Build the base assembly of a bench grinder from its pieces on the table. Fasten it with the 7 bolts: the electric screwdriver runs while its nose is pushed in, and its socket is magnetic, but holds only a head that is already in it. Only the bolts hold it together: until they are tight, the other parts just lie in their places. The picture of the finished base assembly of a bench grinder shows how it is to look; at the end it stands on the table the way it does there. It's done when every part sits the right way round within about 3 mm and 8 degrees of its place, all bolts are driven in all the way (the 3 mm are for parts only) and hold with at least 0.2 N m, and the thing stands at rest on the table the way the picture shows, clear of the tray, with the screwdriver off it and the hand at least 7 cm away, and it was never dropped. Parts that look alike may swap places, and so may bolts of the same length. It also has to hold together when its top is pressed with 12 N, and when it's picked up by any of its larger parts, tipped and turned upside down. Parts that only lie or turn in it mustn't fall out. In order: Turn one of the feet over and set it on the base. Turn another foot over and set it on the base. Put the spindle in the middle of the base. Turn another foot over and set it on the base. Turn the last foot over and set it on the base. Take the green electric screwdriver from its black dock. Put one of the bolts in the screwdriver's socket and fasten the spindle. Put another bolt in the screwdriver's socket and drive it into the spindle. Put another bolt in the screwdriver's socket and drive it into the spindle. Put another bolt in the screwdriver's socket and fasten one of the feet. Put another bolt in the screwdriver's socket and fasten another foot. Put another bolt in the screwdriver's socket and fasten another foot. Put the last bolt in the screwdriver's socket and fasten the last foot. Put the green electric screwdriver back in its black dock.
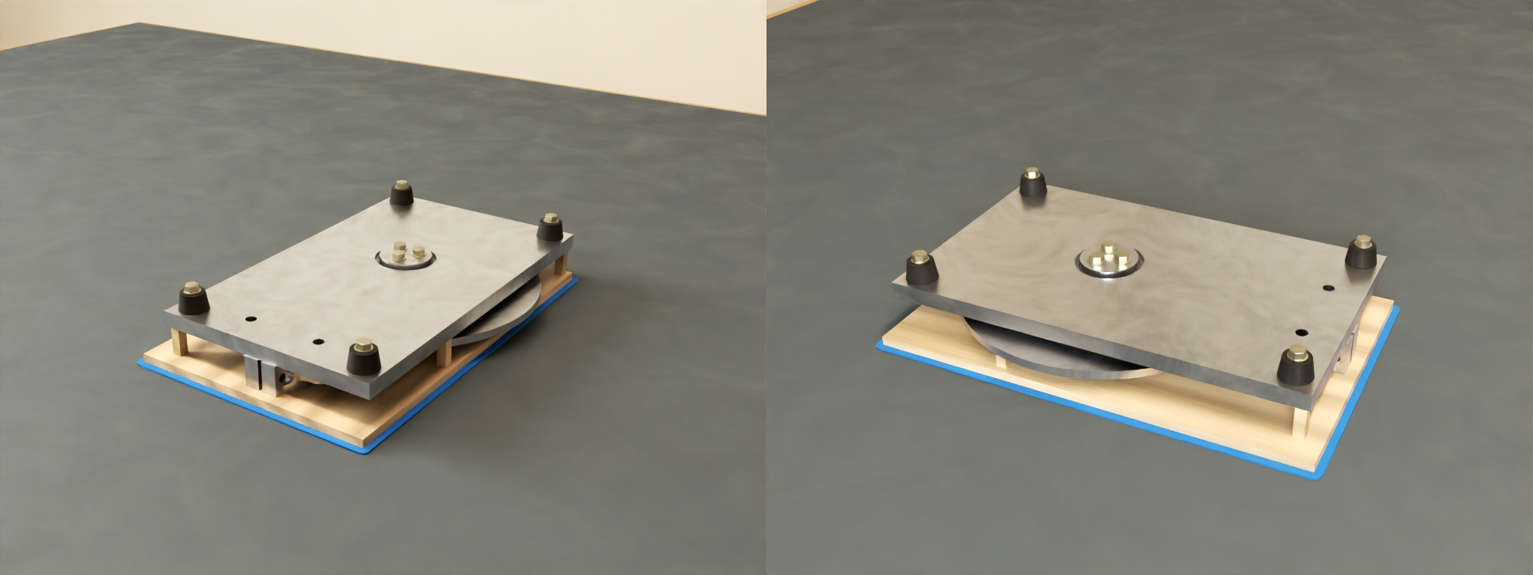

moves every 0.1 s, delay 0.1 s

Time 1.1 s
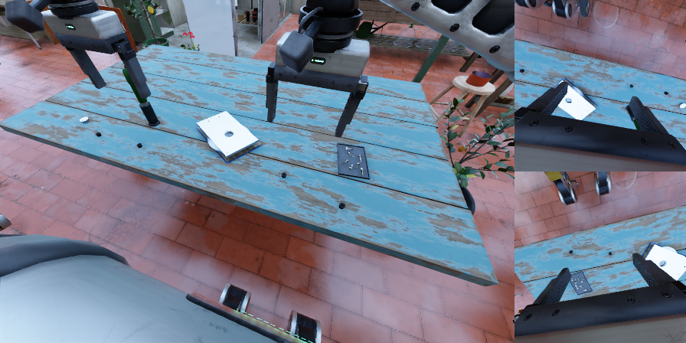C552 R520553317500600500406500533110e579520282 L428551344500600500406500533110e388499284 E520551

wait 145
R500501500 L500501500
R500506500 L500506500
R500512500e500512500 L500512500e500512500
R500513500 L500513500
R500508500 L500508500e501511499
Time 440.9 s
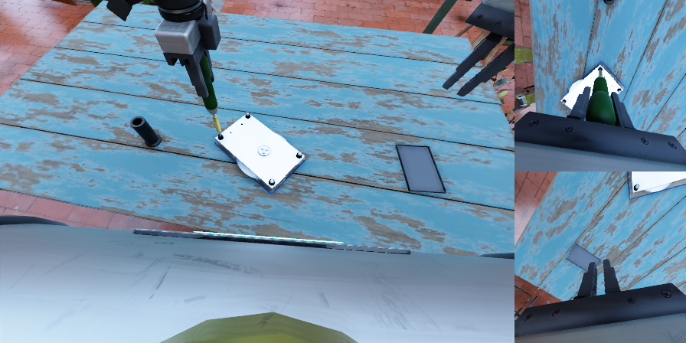C565 R580554313500600500428500569013e623525261 L473568330502600500516500599034e407506300 E504564

L500502499
L500504499
L500499500
hold
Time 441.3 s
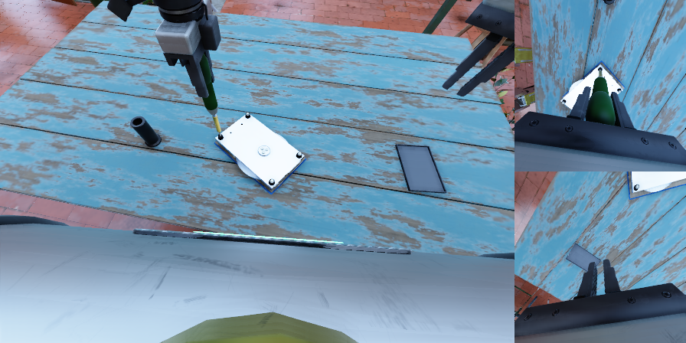C565 R580554313500600500428500569013e623525261 L473569330501600500516500599034e407506300 E504564

hold
hold
hold
hold
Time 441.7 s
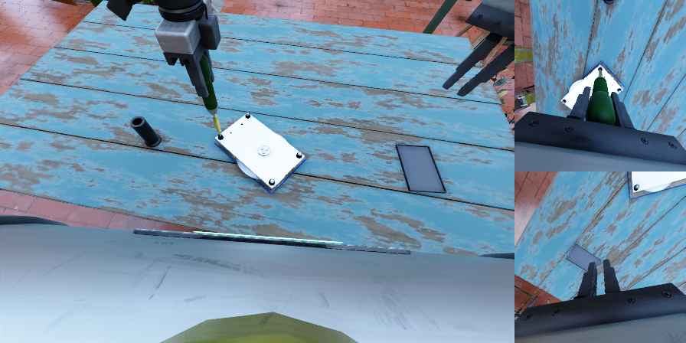C565 R580554313500600500428500569013e623525261 L473568330502600500516500599034e407506300 E504564

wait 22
L501499500
hold
hold
L500498500
hold
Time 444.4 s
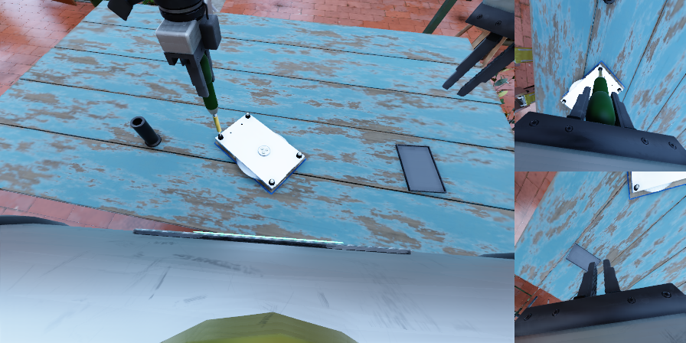C565 R580554313500600500428500569013e623525261 L473568330501600500516500599034e407506300 E504564

L499497499
hold
L500499500
L501501500
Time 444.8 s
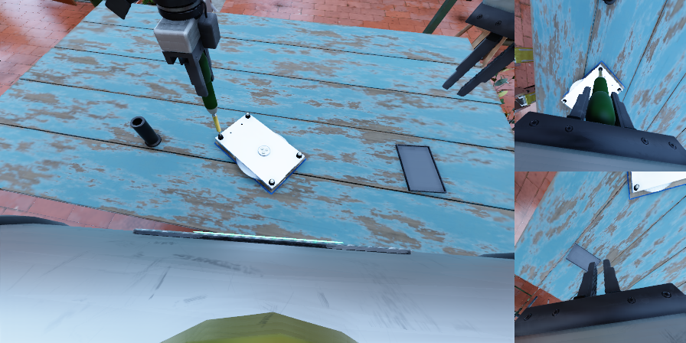C565 R580554313500600500428500569013e623525261 L473568329502600500516500599034e406506300 E504564

L501502500
L500502500
L499503500
L499504500
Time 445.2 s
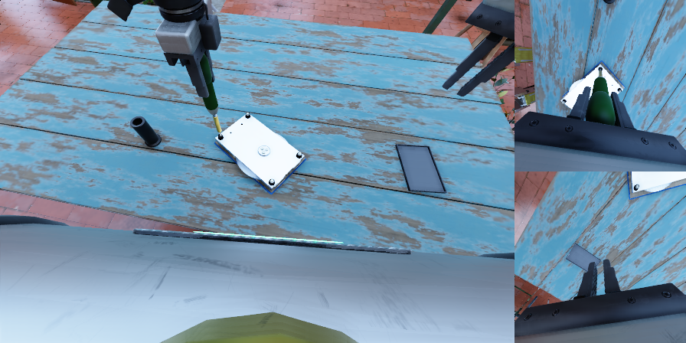C565 R580554313500600500428500569013e623525261 L473568330502600500516500599034e407506300 E504564

L500499500
hold
hold
hold
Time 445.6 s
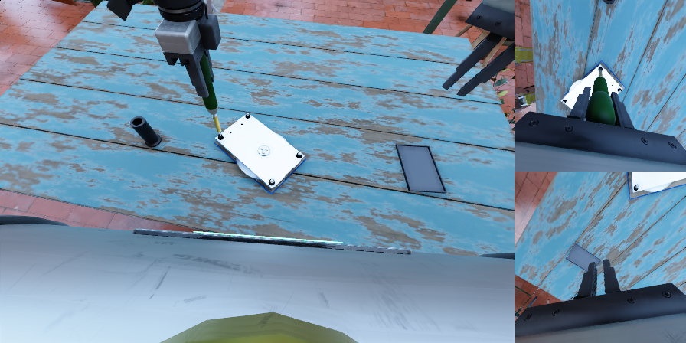C565 R580554312500600500428500569013e623525261 L473568329502600500516500599034e407506300 E504564

hold
hold
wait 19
L501499501
hold
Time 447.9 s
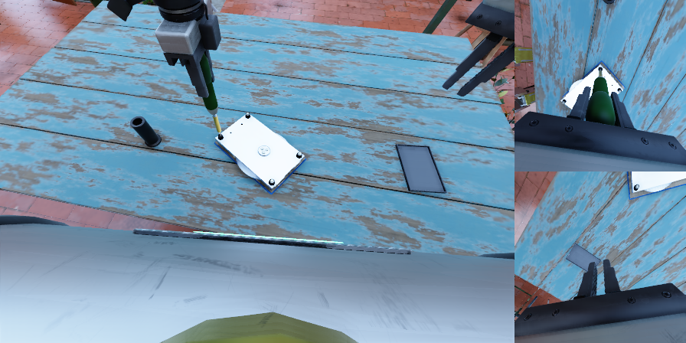C565 R580554313500600500428500569013e623525261 L473568330502600500516500599034e407506300 E504564

hold
L500498500501500500500
L500497500
L499497500
